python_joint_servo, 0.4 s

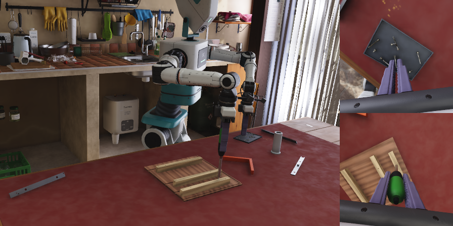R joints 87 83 -83 71 -92 94 -29, 395 -629 176, -1 -2 -100, 30 -95 1, 30. L joints 87 10 -110 91 -93 69 99, 411 -2 26, 0 0 -100, 29 -96 0, 6. Torso joints 352. Base. Camera 589 -1949 702, -29 91 -29, 95 31 5
right.servo_j([1.523, 1.445, -1.453, 1.246, -1.613, 1.642, -0.505])
right.gripper.move(0.030)
left.servo_j([1.514, 0.170, -1.922, 1.590, -1.625, 1.207, 1.736])
left.gripper.move(0.006)
torso.move(0.352)
base.move(0.000, 0.000, 0.000)

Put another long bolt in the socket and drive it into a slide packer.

right.servo_j([1.513, 1.447, -1.457, 1.247, -1.609, 1.628, -0.506])
right.gripper.move(0.000)
left.gripper.move(0.008)
